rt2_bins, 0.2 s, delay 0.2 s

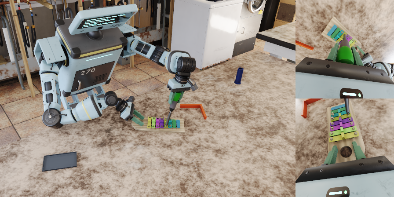R 528 40 27, 51 59 -63, 76 -65 0, 48. L 665 141 187, -15 -12 -98, -17 -97 14, 38. Base. Camera 1486 -697 915, -66 54 -53, 62 79 3

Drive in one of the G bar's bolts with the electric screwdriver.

0 128 128 128 128 128 128 145 121 120 129 139 115 128 191 128 128 128
